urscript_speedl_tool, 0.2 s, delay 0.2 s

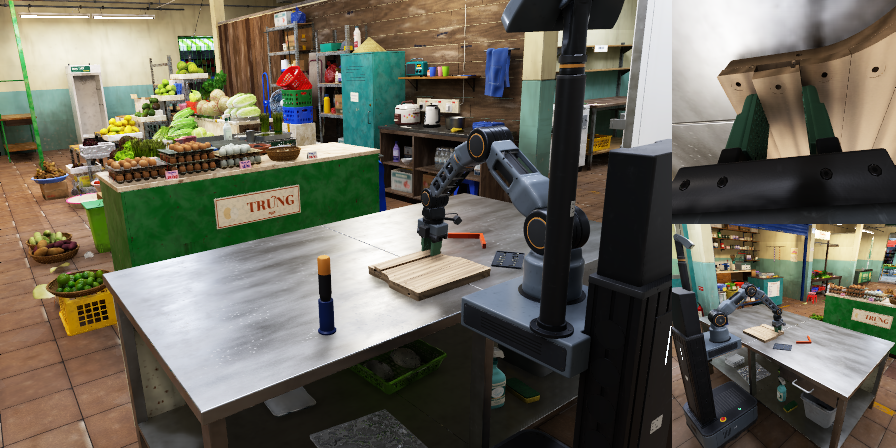R 303 610 1739, -4 100 8, 56 9 -82, 33. Base. Camera 1415, -1 28 96, 100 4 0

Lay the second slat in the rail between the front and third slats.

speedl(in_tool([0.000, -0.003, 0.006, -0.17, 0.03, -0.03]), a=5)
rq_move(192)
set_base([0.000, 0.000, 0.00])
